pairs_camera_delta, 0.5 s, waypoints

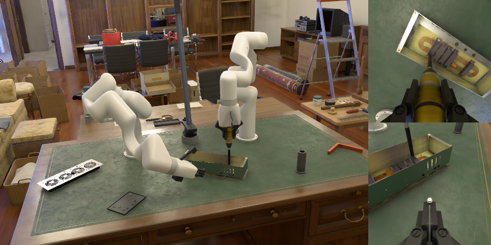R 66 223 1592, 78 26 57, 50 29 -82, 2. L 212 54 1686, 5 93 36, -98 11 -14, 33. Camera 856, -5 -93 -36

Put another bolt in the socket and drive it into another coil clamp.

R: position x=+0 y=+0 z=+0 grip=-2 | L: position x=+3 y=+6 z=+10 rotation rx=+0.2 ry=+0.0 rz=-0.1 grip=-33
